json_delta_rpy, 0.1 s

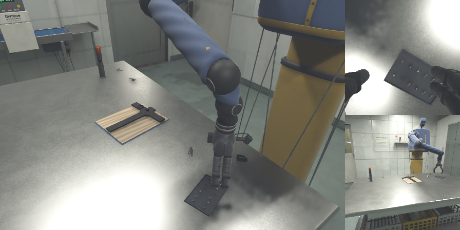R 611 119 79, 0 0 -100, 69 72 0, 107, tips 0 -70 177, 15 59 178, -15 60 178. Base. Camera 1065 495 669, -48 -69 -54, -82 57 0

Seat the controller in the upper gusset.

{"arm": {"position": {"x": -12.6, "y": -2.6, "z": -0.4}, "rotation": {"roll": -0.3, "pitch": 0.1, "yaw": 6.9}, "grip": 0.61, "thumb": {"thumb_x": 0.0, "thumb_y": 3.1, "thumb_z": 0.0}, "index": {"index_x": 0.0, "index_y": 2.3, "index_z": -0.1}, "middle": {"middle_x": 0.0, "middle_y": 3.5, "middle_z": -0.1}}}
